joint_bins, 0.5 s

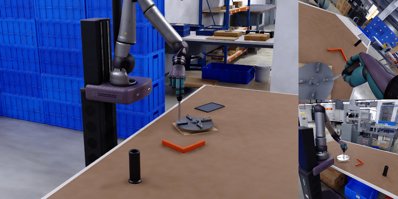R joints -39 10 -23 130 -52 54 126, 384 -41 177, 3 -11 -99, 28 -95 11, 20, tips 15 30 124, 23 63 124, 6 67 124, -10 43 56, -22 42 50. Torso joints 635. Base. Camera 1046 -1686 682, -43 86 -29, 90 44 -1

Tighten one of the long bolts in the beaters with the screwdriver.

134 152 126 99 171 161 147 13 128 128 128 128 128 128 128 128 128 128 128 128 128 128 128 128 128 128 128
